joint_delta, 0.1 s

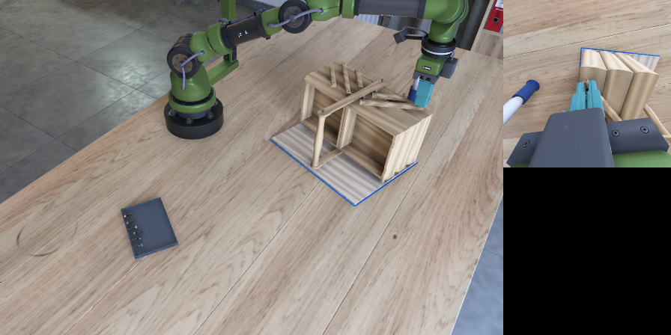R joints -22 58 -12 28 -27 113 -21, 559 191 954, 3 1 -100, 0 -100 -1, 6. Camera 708 -728 1533, -41 59 -69, 82 57 1

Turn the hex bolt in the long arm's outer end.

R490496465515535490761494
